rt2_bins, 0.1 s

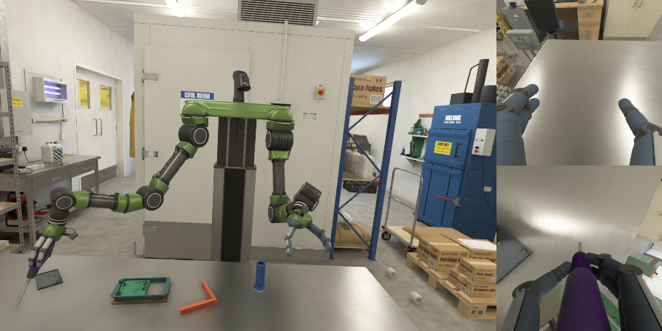R 571 -679 887, 64 -9 -76, 75 25 61, 18, tips 0 -18 144, 12 16 146, -12 19 146. L 633 264 1013, 78 16 -60, 9 -99 -14, 118, tips 0 68 145, 12 -67 146, -12 -67 147. Base. Camera 1473 0 1433, -98 5 -17, 4 100 6

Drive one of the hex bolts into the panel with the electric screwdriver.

0 127 131 128 138 114 114 247 128 128 128 128 128 128 128 128 128 128 128 128 128 128 128 17 128 128 128 128 128 128 128 128 128 128 128 128
